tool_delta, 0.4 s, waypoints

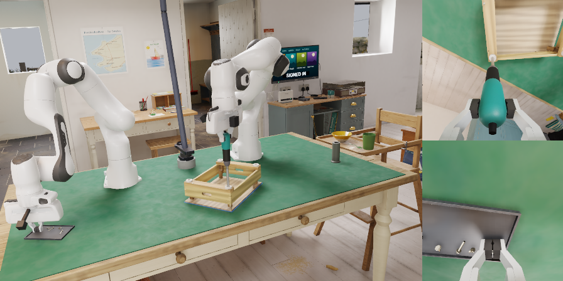R -695 634 1185, 0 100 0, -100 0 -1, 2. L 34 348 1286, 0 100 0, 57 0 82, 35. Camera 650, -2 27 96, 100 6 0

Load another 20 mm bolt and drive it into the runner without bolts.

R500499497500500500498 L499499471500500500490
